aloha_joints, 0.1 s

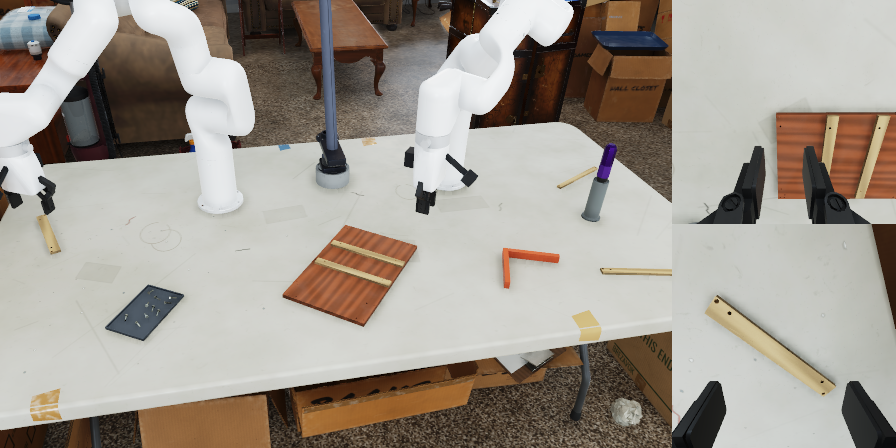R joints -30 15 -51 129 17 43 -65, 143 -782 95, 0 0 -100, -46 -89 0, 89. L joints 100 -32 -68 141 -36 58 108, 391 149 154, 0 0 -100, 79 -62 0, 31. Camera 1471 -266 861, -81 15 -56, 18 98 0
[1.747, -0.566, -1.180, 2.454, -0.622, 1.020, 1.891, 0.35, -0.516, 0.260, -0.886, 2.250, 0.297, 0.746, -1.128, 1.00]

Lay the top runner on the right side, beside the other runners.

[1.747, -0.566, -1.180, 2.453, -0.622, 1.021, 1.891, 0.35, -0.516, 0.259, -0.883, 2.253, 0.295, 0.744, -1.137, 0.55]
